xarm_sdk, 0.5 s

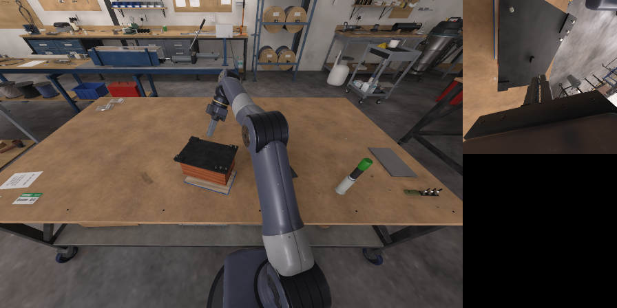R 555 247 285, -43 38 -82, -89 -34 31, 6. Base. Head 0 45. Camera 23 154 698, 70 0 -71, 0 -100 0
arm.set_servo_cartesian([555.3, 247.0, 285.0, 159.1, 28.8, -79.6])
arm.set_gripper_position(46)
base.move(0.0, 0.0, 0.0)
head.move(0.0, 45.4)

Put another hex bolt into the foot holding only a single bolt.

arm.set_servo_cartesian([512.7, 343.3, 250.3, 173.5, 43.8, -55.0])
arm.set_gripper_position(1)
base.move(-0.1, 0.1, 0.0)
